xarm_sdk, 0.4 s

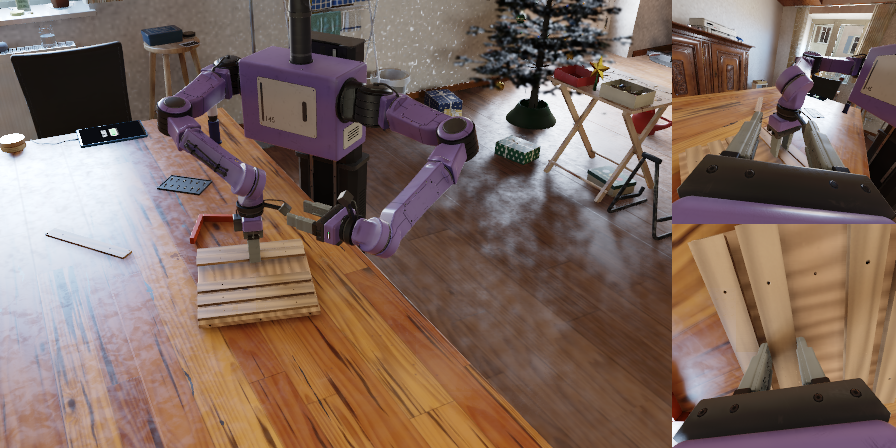R 450 107 40, 0 0 -100, 75 66 0, 36. L 471 272 219, 0 -100 0, -100 0 0, 59. Base. Camera 1552 1026 987, -73 -44 -52, -52 86 0
right.set_servo_cartesian([450.4, 107.2, 40.2, 179.9, 0.1, 131.6])
right.set_gripper_position(322)
left.set_servo_cartesian([470.5, 272.1, 219.0, 158.3, -89.9, -68.3])
left.set_gripper_position(530)
base.move(0.0, 0.0, 0.0)

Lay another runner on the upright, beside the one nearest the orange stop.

right.set_servo_cartesian([449.8, 108.0, 35.3, 179.8, 0.1, 131.6])
right.set_gripper_position(231)
left.set_servo_cartesian([470.5, 271.9, 219.1, 182.5, -89.9, -92.5])
base.move(-0.1, 0.0, 0.0)
